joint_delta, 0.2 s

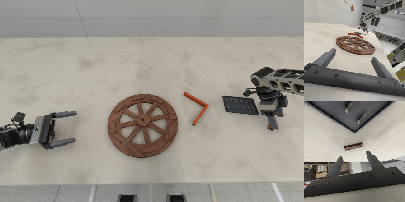R joints 72 46 -114 53 75 -90 -32, 394 -524 44, -47 -52 -71, 74 -67 0, 71. L joints 13 63 -53 66 -9 76 -134, 355 309 65, 27 -96 -11, -96 -27 0, 109. Torso joints 443. Base. Head 0 53. Camera 114 0 547, 60 0 -80, 0 -100 0

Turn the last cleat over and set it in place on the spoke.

R493493502487501505496500 B500500500 E500500
